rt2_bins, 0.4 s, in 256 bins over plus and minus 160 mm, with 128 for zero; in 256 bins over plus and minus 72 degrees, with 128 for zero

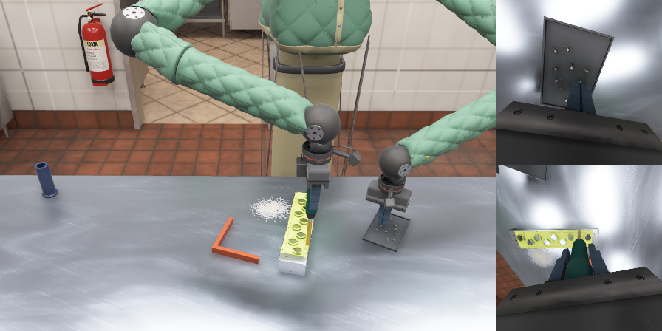R 760 -78 197, 0 0 -100, 100 0 0, 34. L 633 151 15, 0 0 -100, -49 -87 0, 2. Base. Camera 1618 -223 877, -83 -1 -56, -1 100 0

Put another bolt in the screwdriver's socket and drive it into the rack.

0 128 128 127 128 128 128 255 128 127 132 128 128 129 255 128 128 128
